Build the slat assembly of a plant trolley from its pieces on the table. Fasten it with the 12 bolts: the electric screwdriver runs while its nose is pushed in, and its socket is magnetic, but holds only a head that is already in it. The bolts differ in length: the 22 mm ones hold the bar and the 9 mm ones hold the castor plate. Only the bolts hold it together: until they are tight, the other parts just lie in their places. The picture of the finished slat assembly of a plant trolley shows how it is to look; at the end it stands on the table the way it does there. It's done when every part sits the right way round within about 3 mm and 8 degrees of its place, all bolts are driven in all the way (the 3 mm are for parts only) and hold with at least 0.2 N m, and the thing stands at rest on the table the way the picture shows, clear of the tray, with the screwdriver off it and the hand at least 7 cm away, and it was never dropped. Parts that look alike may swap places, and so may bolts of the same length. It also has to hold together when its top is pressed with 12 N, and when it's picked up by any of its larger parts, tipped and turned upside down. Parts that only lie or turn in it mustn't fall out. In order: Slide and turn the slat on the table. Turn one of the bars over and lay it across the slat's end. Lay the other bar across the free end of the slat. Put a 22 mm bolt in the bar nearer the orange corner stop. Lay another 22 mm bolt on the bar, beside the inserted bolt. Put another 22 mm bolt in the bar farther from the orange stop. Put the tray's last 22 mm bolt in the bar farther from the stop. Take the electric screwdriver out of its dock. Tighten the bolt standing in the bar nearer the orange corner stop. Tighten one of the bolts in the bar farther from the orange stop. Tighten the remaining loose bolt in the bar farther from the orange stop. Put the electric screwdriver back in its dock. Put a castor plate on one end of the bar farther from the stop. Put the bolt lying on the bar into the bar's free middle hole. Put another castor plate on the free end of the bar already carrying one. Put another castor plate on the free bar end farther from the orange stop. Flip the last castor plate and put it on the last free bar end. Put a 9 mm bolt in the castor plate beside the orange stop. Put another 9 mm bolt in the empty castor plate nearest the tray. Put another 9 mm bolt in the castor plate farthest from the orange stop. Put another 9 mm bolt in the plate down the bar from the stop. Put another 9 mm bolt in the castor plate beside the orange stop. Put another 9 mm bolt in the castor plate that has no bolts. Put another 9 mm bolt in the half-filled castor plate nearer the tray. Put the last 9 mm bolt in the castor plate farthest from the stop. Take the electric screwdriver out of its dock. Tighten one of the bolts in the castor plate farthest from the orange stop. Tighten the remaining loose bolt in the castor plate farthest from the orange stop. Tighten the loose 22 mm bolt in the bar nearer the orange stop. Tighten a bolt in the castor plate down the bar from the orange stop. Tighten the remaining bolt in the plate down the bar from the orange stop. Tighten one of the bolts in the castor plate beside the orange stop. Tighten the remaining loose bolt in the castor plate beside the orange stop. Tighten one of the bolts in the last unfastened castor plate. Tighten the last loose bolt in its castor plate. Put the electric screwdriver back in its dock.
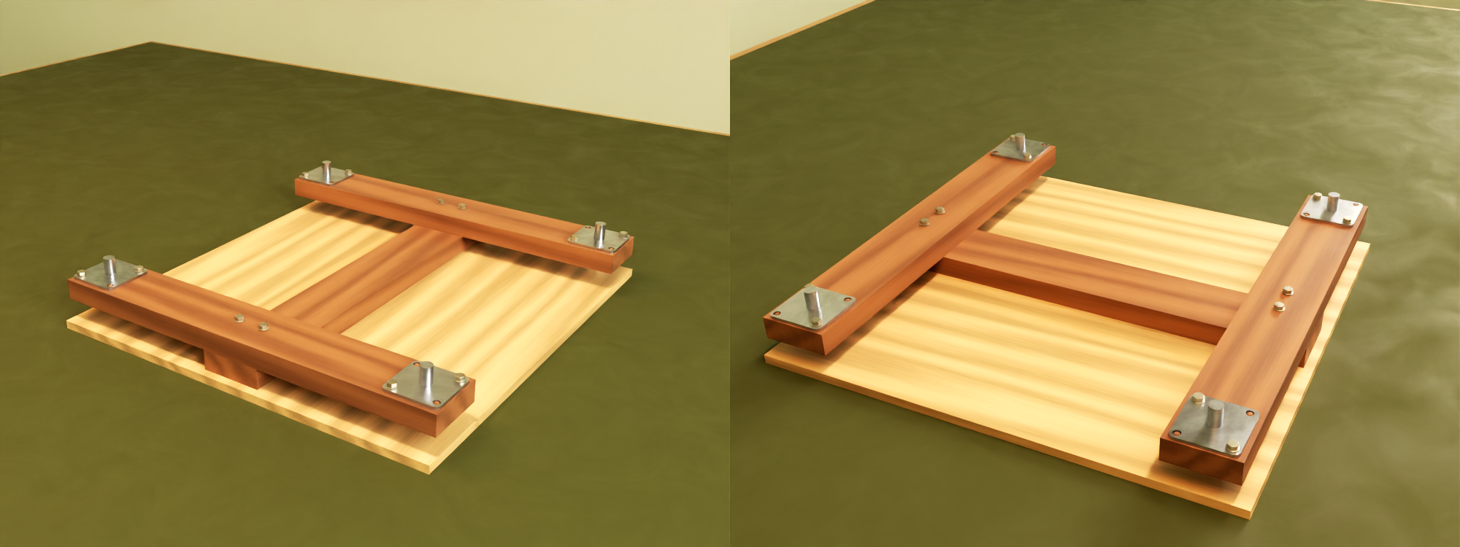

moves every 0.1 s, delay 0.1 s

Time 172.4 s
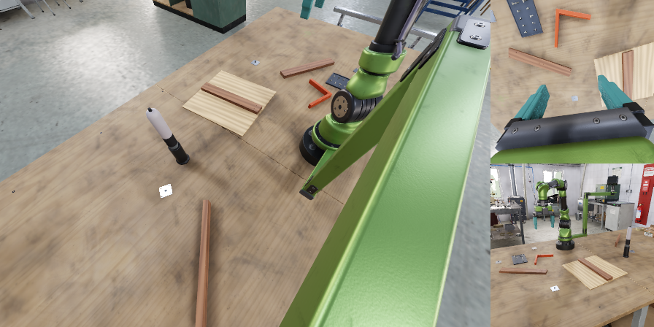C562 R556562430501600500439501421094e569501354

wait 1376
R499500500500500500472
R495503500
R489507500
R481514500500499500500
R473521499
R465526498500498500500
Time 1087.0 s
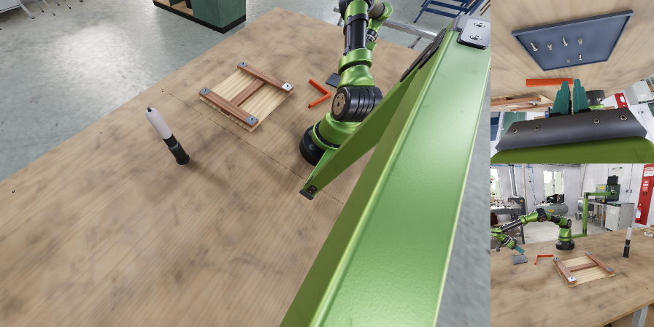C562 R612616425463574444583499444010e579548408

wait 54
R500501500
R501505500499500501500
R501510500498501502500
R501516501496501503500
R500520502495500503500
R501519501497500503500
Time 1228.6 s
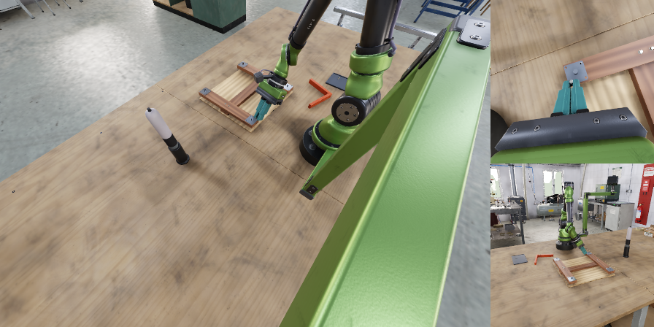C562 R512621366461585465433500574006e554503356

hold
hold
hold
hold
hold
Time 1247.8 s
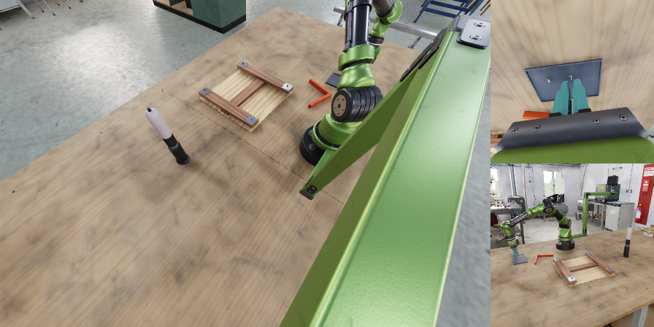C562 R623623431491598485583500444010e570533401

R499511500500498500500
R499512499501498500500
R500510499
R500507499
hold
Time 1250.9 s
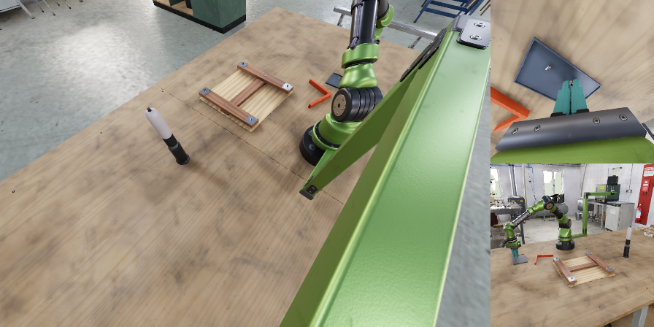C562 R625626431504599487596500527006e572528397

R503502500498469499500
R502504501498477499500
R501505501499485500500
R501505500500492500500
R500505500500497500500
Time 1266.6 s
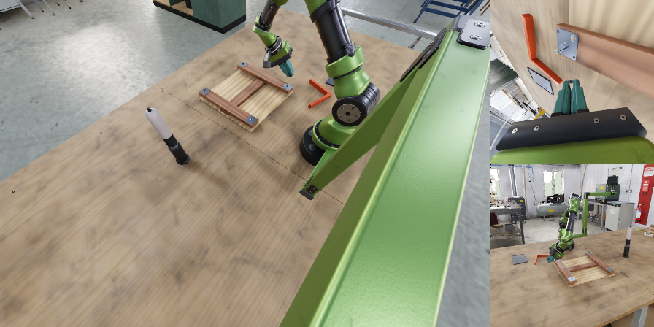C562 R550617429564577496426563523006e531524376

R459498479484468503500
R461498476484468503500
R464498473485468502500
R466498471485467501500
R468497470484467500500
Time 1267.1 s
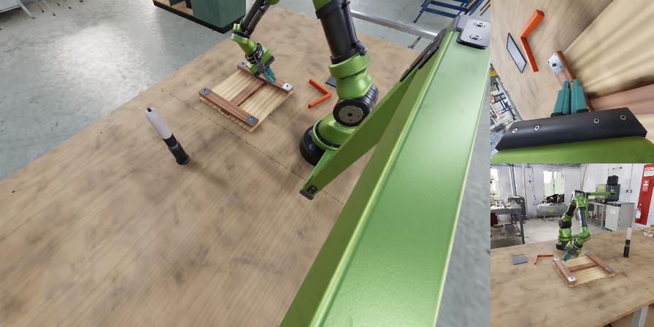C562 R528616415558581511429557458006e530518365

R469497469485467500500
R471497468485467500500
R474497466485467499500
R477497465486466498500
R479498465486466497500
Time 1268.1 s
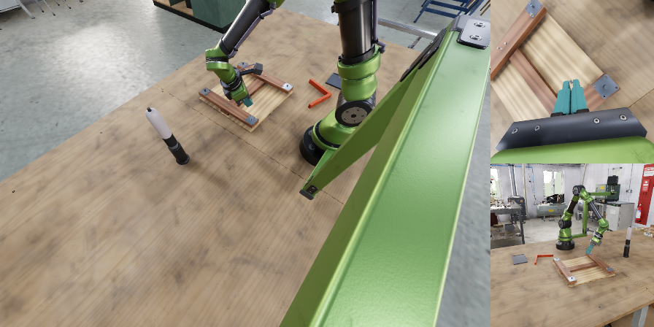C562 R503614377538588529538513409006e535509350

R492503466490470496500
R495506474492476496500
R496508482494483497500
R498509489496490498500
R499508495499495499500
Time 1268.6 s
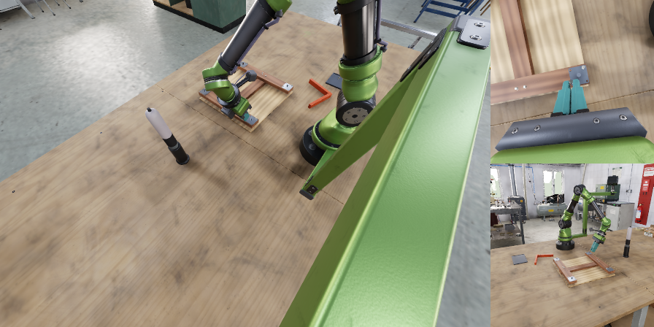C562 R499617362531590532576497435006e536508346

R499506498
hold
hold
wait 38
R501501500
R501504500
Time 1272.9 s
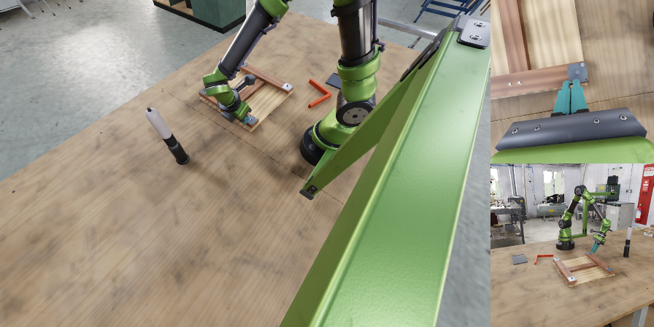C562 R499619361531590532577497437006e534509346

R500505500
R500504500
R499503500
hold
R500501499
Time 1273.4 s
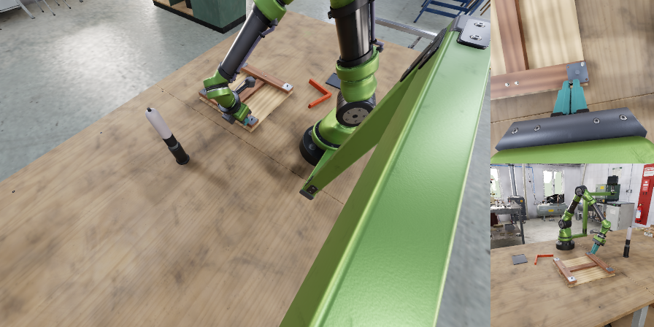C562 R499621362531589532577496437006e533510347

R501500499
R501500500
R501500501
R500500501
R499501500
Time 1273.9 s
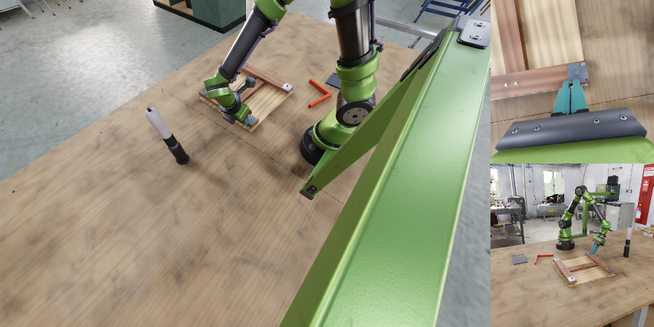C562 R500621362530590532577497437006e533510347

hold
R500501500
R501501500
hold
hold
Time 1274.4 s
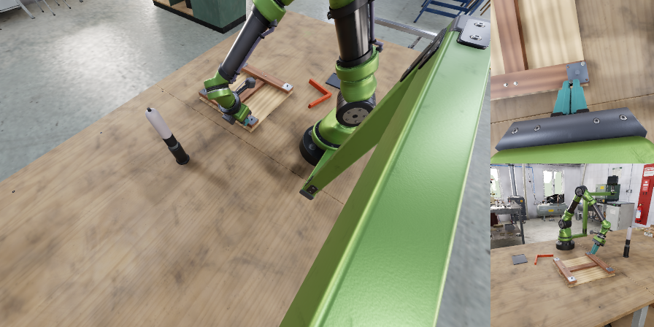C562 R500621362530590532577497437006e532510347

hold
hold
hold
hold
hold
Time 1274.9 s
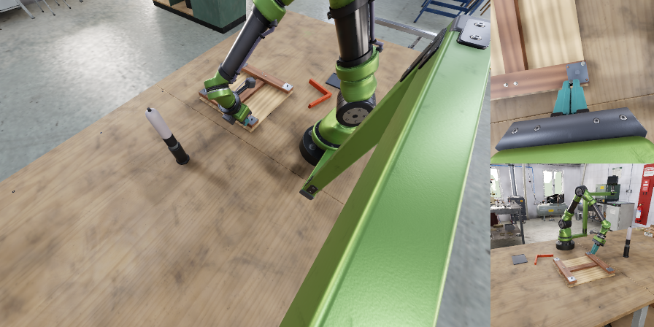C562 R500621362530590532577497437006e532510347

hold
hold
hold
hold
hold
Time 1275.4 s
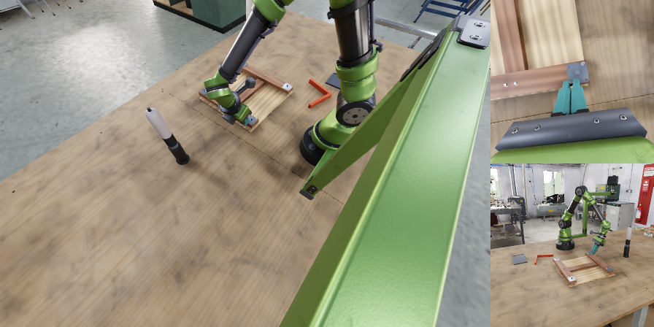C562 R500621362530590532577497437006e532510347

hold
hold
hold
hold
hold
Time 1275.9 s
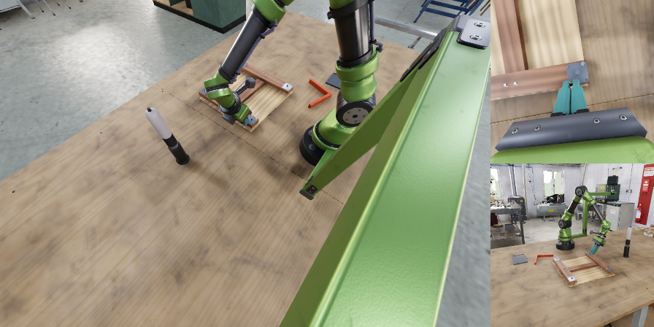C562 R500621362530590532577497437006e532510347

hold
hold
hold
hold
hold
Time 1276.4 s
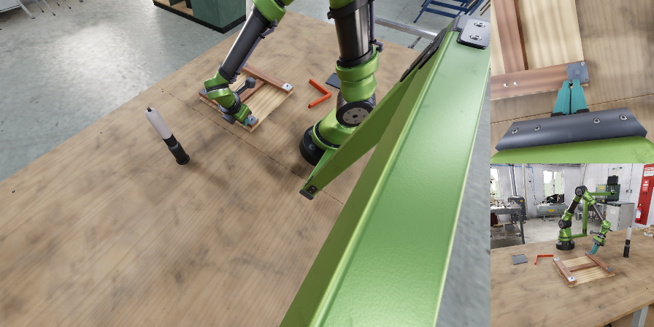C562 R500621362530590532577497437006e532510347

hold
hold
hold
hold
hold
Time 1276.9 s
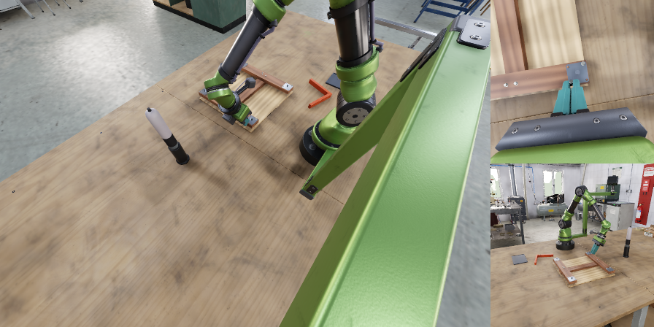C562 R500621362530590532577497437006e532510347

hold
hold
hold
hold
hold
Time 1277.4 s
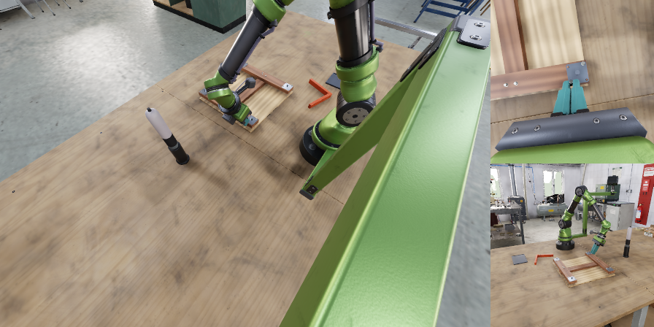C562 R500621362530590532577497437006e532510347

hold
hold
hold
hold
hold
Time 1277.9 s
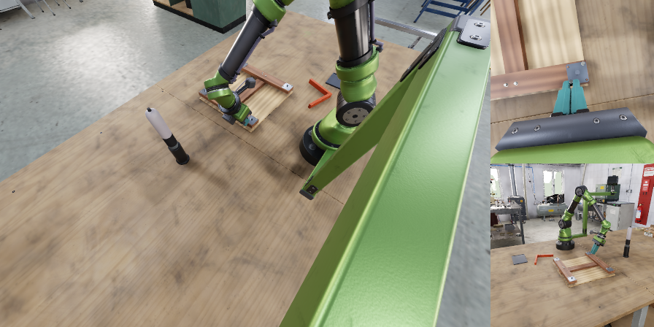C562 R500621362530590532577497437006e532510347

hold
hold
hold
hold
hold
hold
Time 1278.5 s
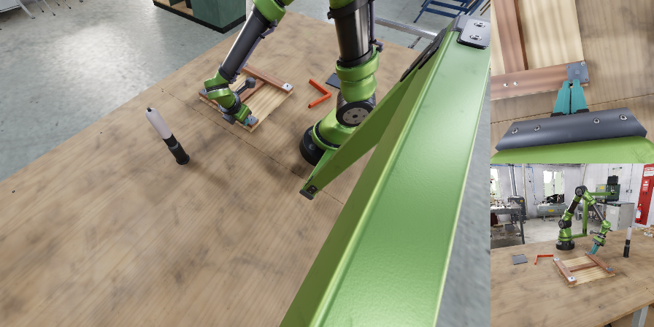C562 R500621362530590532577497437006e532510347

hold
hold
hold
hold
hold
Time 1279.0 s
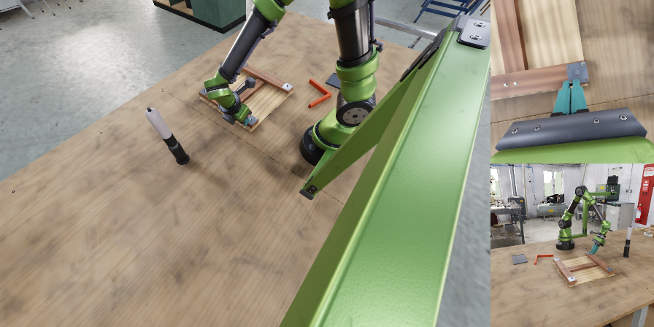C562 R500621362530590532577497437006e532510347

hold
hold
hold
hold
hold
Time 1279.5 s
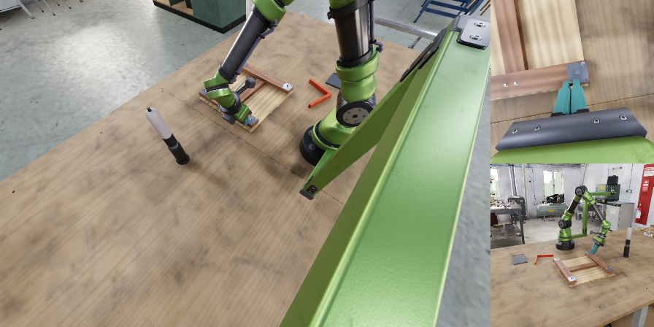C562 R500621362530590532577497437006e532510347

hold
hold
hold
hold
hold
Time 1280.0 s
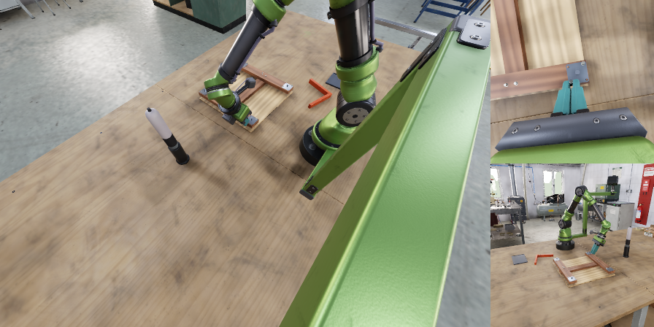C562 R500621362530590532577497437006e532510347

hold
hold
hold
hold
hold
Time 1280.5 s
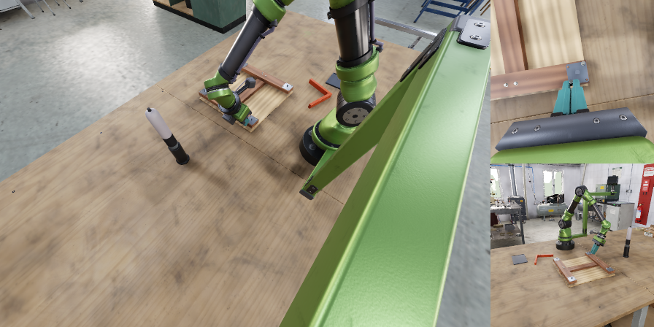C562 R500621362530590532577497437006e532510347

hold
hold
hold
hold
hold
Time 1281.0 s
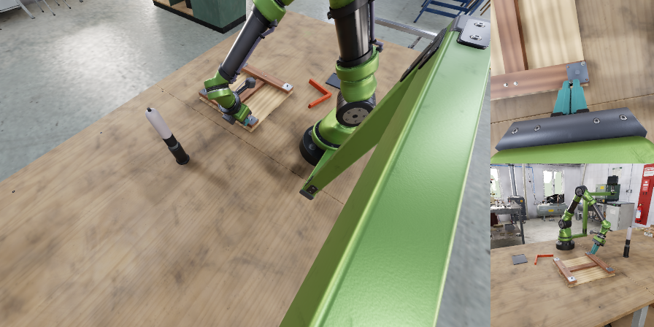C562 R500621362530590532577497437006e532510347

hold
hold
hold
hold
hold
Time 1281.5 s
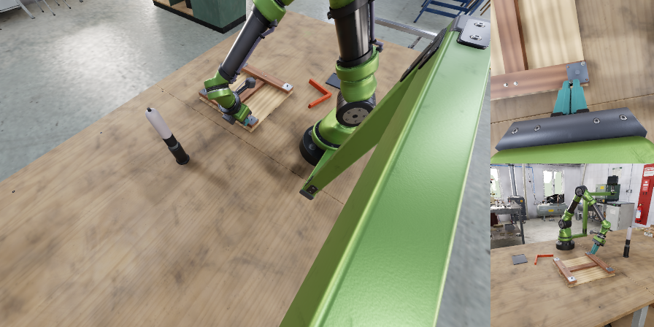C562 R500621362530590532577497437006e532510347

hold
hold
hold
hold
hold
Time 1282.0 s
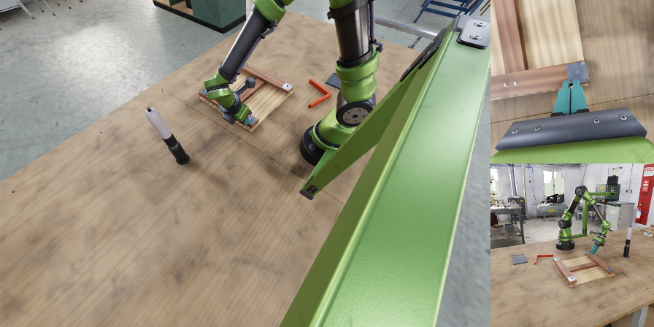C562 R500621362530590532577497437006e532510347

hold
hold
hold
hold
hold
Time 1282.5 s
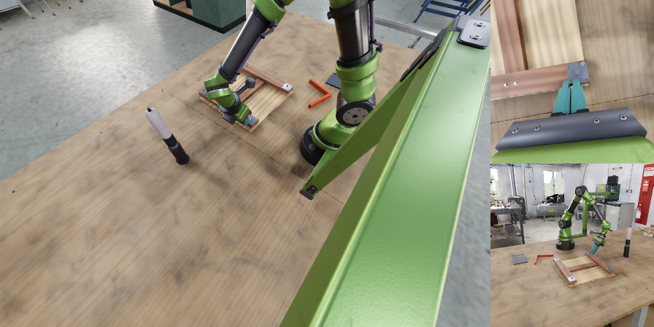C562 R500621362530590532577497437006e532510347

hold
hold
hold
hold
hold
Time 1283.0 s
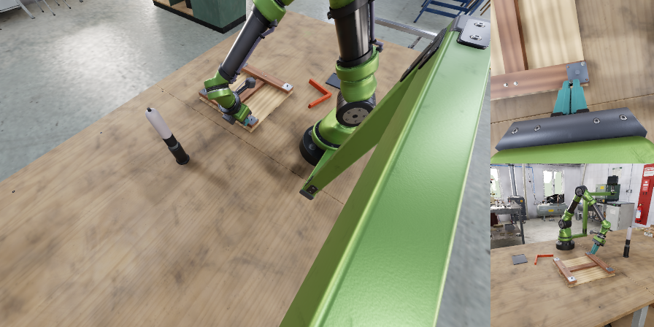C562 R500621362530590532577497437006e532510347

hold
R500501500499500500515
R500501500500500500504
R500499500
R500495500500501500500
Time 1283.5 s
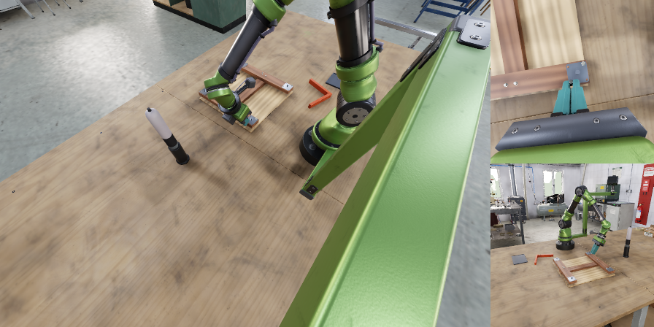C562 R499621362530590532577497437006e532510347

R500491503500504501500
R500489507501509503500
R501490512502516504500
R503492518504524506500
R504496522505530507500
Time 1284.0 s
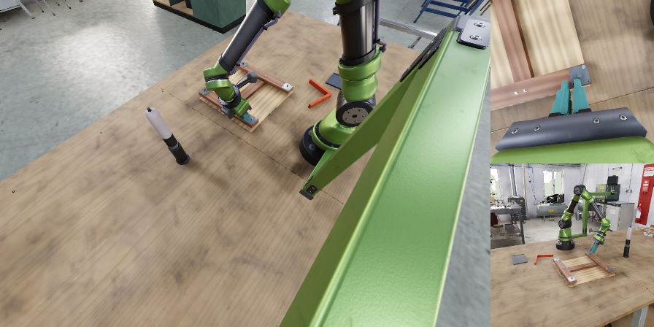C562 R500617365531590529568500426010e535509347

R505500524506533507500
R506502526506535506500
R508501527507536506500
R510500527507536506500
R509500527507536506500
